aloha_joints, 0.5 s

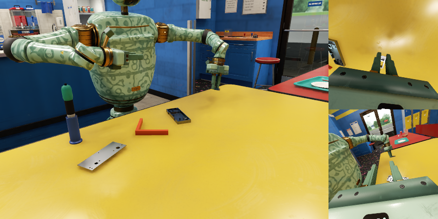R joints 90 72 -84 107 -28 68 -106, 454 -182 302, -6 99 -10, 100 6 -7, 36. L joints 85 70 -85 112 112 -83 37, 468 307 86, 8 -23 -97, 45 88 -17, 14. Torso joints 250. Base. Camera 1205 -682 411, -72 61 -35, 65 76 -3
[1.482, 1.222, -1.486, 1.950, 1.955, -1.441, 0.654, 0.13, 1.571, 1.253, -1.472, 1.864, -0.487, 1.193, -1.849, 0.32, 0.250, 0.000, 0.000, 0.000]

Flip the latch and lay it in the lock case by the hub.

[1.407, 1.291, -1.344, 2.101, 2.079, -1.056, 0.474, 0.07, 1.670, 1.165, -1.488, 1.867, -0.548, 1.165, -1.570, 0.24, 0.250, 0.000, 0.000, 0.000]
